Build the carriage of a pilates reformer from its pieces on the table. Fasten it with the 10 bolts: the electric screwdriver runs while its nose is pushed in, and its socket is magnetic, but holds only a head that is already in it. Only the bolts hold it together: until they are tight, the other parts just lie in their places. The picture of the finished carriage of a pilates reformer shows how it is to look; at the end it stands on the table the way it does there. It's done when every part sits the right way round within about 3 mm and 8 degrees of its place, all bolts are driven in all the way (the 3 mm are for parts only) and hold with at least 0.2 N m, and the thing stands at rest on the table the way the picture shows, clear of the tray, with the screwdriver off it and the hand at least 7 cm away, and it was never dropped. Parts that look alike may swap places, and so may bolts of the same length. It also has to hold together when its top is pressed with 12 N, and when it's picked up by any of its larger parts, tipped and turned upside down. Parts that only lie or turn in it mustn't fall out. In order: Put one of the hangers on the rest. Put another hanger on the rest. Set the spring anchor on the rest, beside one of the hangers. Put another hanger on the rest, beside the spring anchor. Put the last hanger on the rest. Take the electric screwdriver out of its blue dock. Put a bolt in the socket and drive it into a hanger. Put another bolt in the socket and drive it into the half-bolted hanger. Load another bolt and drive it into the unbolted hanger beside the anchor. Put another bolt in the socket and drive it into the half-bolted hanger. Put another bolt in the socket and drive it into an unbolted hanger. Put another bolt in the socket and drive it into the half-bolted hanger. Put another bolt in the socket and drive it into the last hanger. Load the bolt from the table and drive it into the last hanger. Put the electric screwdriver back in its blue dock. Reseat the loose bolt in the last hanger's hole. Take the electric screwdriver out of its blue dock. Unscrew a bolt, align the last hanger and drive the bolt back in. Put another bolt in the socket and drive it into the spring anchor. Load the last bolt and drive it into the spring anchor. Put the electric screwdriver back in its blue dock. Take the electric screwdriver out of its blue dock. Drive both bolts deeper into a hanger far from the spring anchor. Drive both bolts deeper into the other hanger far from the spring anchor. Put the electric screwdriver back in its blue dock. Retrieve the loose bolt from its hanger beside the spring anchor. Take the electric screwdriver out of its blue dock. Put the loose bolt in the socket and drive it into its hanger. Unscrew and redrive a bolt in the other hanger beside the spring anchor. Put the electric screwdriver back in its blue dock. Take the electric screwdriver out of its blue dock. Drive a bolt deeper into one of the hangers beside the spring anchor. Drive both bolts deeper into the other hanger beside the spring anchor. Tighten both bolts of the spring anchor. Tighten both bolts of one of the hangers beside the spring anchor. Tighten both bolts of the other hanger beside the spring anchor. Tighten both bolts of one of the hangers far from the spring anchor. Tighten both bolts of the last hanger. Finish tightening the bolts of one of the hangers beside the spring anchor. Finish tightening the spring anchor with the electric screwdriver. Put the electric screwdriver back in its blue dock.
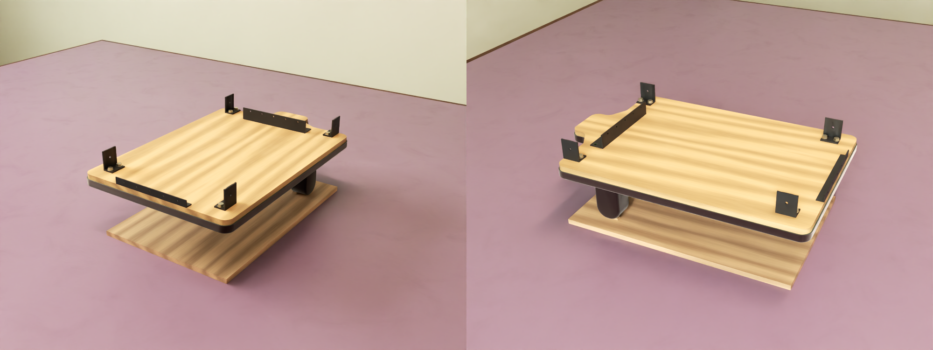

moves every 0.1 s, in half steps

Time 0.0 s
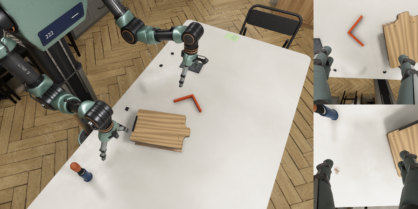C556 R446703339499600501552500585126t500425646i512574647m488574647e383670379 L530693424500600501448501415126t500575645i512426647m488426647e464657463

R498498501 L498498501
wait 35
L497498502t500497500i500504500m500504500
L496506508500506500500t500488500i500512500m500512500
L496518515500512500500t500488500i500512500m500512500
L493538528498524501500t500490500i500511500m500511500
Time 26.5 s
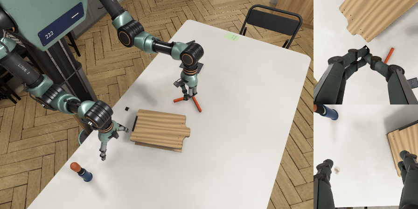C556 R446703339499600501552500585126t500425646i512574647m488574647e383670379 L527701397498600490443507582000t500506645i512494647m488495646e464650449

hold
hold
R498504501 L497502502
R498514501e502516499 L497514502e503514498
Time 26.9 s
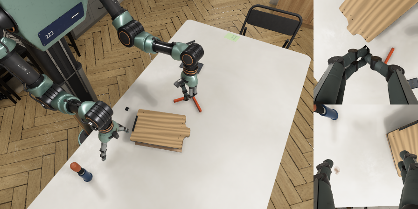C556 R446703339499600501552500585126t500425646i512574647m488574647e382670379 L527701397498599490443507582000t500506645i512494647m488495646e464650449

R497530502e503534498 L497530502e503530498
R498542501e503548498 L498544501e503546498
R498554501e503556498 L500552500e503554498
R498562501e503566498 L498560501e503562498
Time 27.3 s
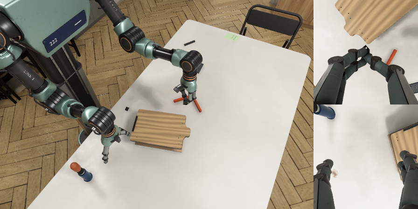C556 R446713339499600501552500585126t500425646i512574647m488574647e382678379 L527711397498599490443507582000t500506645i512494647m488495646e464658449

R498566501e503572498 L497564502e503570498
R498566501e506580495 L497566502e505576496
R497560502e509584496 L500560503e506578495
R498554501e511584494 L500554503e508578494
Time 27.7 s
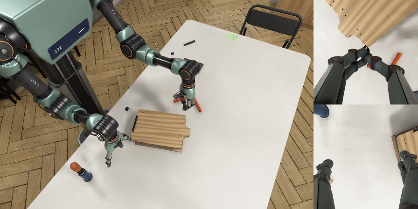C556 R446727339499600501552500585126t500425646i512574647m488574647e381688379 L527725397499599490443508582000t500506645i512494647m488495646e463669450

R498544501e511580494 L498546501e508574494
R498530501e512568493 L500530500e508560491
R498514501e514550495 L500514500e508542491
hold
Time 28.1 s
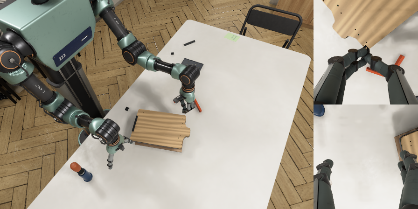C556 R446733339499600501552500585126t500425646i512574647m488574647e382698379 L527731397498599490443507582000t500506645i512494647m488495646e464678450

hold
hold
hold
hold
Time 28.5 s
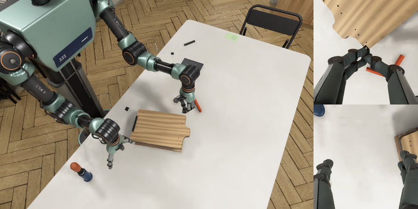C556 R446733339499600501552500585126t500425646i512574647m488574647e382699379 L527730397498599490443507582000t500506645i512494647m488495646e464679450

hold
L500504500
L499512498
L499522498
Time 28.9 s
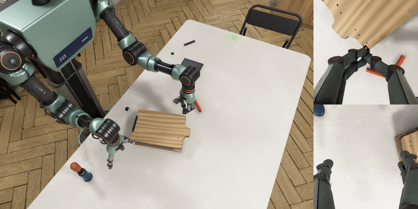C556 R446733339499600501552500585126t500425646i512574647m488574647e382699379 L527732397498600490443507582000t500506645i512494647m488495646e464679449

L498530501
L498532501
L498534501
L500524500
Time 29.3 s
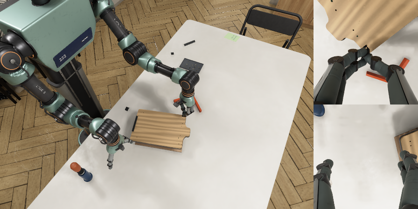C556 R446733339499600501552500585126t500425646i512574647m488574647e382699379 L527739397498600490443507582000t500506645i512494647m488495646e464679450

L500514503
L498504501499498498500
L497502502
hold
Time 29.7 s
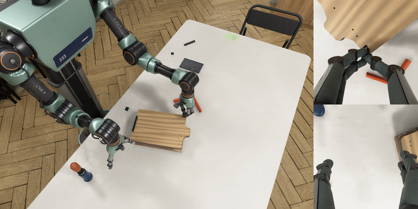C556 R446733339499600501552500585126t500425646i512574647m488574647e382699379 L527741397499599490442508581000t500506645i512494647m488495646e464679450

hold
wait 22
L498504501
L497512502500502500500
L497518502
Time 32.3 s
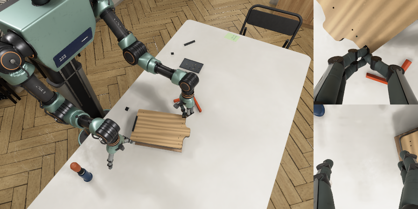C556 R446733339499600501552500585126t500425646i512574647m488574647e382699379 L527742397499599490442507581000t500506645i512494647m488495646e464679450

L498518501500502500500
L500516500
L500512500
L498508501
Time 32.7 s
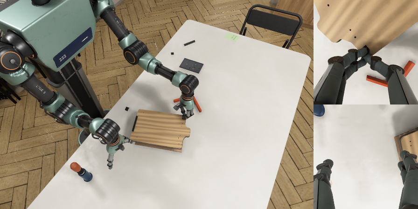C556 R446733339499600501552500585126t500425646i512574647m488574647e382699379 L527746397498600490443507582000t500506645i512494647m488495646e465678450

L497506502
hold
hold
L498498501
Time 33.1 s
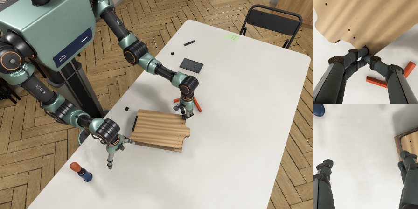C556 R446733339499600501552500585126t500425646i512574647m488574647e382699379 L527747397498599490443507582000t500505645i512496646m488496646e465679450

Lt500501500i500499500m500499500
Lt500503500i500497500m500497500
Lt500509500i500491500m500491500
Lt500509500
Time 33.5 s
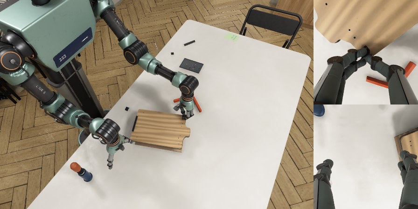C556 R446733339499600501552500585126t500425646i512574647m488574647e382699379 L527747397498599490443507582000t500508645i512493646m488493646e465678450

Lt500507501m500493501
Li500497501
hold
L498492501i500499500m500499500
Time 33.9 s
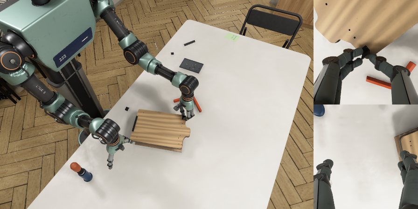C556 R446733339499600501552500585126t500425646i512574647m488574647e382699379 L527747397498600490443507582011t500515646i512486647m488486647e465678450

L498486501
L498478501
L498472501
L498466501
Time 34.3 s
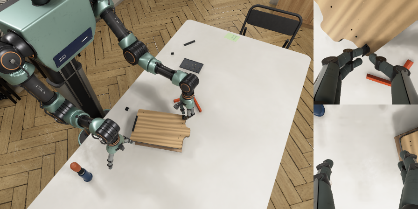C556 R446733339499600501552500585126t500425646i512574647m488574647e382699379 L527743397499599490443507582012t500515646i512486646m488486647e465679450

L498464501
L497466502
L497472502
L497484502
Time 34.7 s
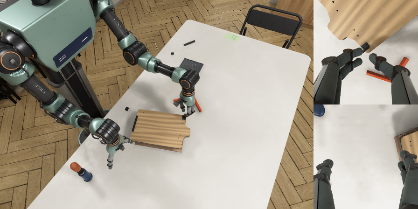C556 R446733339499600501552500585126t500425646i512574647m488574647e382699379 L527737397498599490443507582012t500515646i512486646m488486647e464679450

L498492501
hold
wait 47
B499502500
B496509500
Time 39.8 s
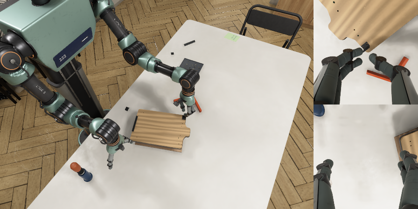C556 R446733339499600501552500585126t500425646i512574647m488574647e382699379 L527737397498600490443507582012t500515646i512486646m488486647e464679450

B491522500
B485536500
B479548500
B476554500
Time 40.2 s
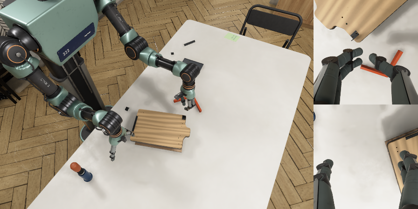C556 R448733352499600501552499585126t500425646i512574647m488574647e384699393 L529737410499600491443507582012t500515646i512486646m488486647e466679464

B475558500
B475557500
B478551500
B482543500
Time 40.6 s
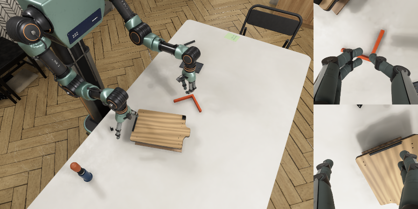C556 R452732379499600501552500585126t500425646i512574647m488574647e388699418 L533736436498599490443507582012t500515646i512486646m488486647e470679489

B487532500
B492518500
hold
hold
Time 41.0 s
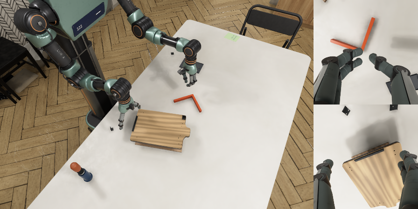C556 R453732389499600500552500585126t500425646i512574647m488574647e389699427 L534737446498599490443507582012t500515646i512486646m488486647e471679498

hold
hold
hold
hold
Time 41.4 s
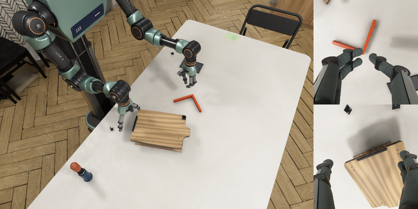C556 R453733387499600501552500585126t500425646i512574647m488574647e389699427 L534737445498600490443507582012t500515646i512486646m488486647e471679498

hold
hold
hold
hold
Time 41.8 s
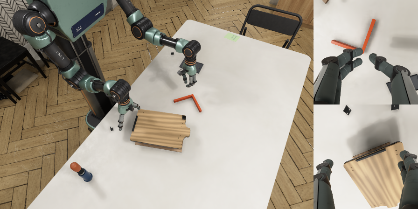C556 R453733387499600501552500585126t500425646i512574647m488574647e389699427 L534737445498600490443507582012t500515646i512486646m488486647e471679498

hold
R497498502t500503500i500497500m500497500
R491506502500502500500t500512500i500489500m500489500
R480516500500504500500i500488500m500488500
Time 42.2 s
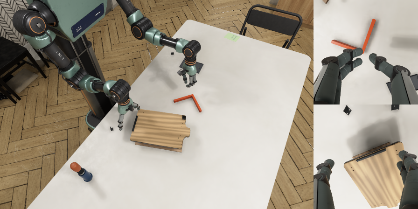C556 R453733387499600501553500585123t500429646i512569647m488569647e389699427 L534737445498599490443507582012t500515646i512486646m488486647e471679498

R462530496500508500500t500510499i500489499m500489499
R444542492497512500500t500507499i500490499m500490499
R426556490497516500500t500506500i500489500m500489500
R416562490499518498500t500506500i500488500m500488500
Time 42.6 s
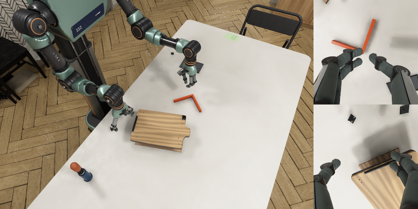C556 R442742386499600500559501581097t500441645i512555646m488555646e376702427 L534737445498599490443507582012t500515646i512486646m488486647e471679498

R408562493500518500500t500506500i500487500m500487500
R402558495500518500500t500507500i500488500m500488500
R410548499500516500500t500508500i500488500m500488500
R425538503502514499500t500509500i500488500m500488500
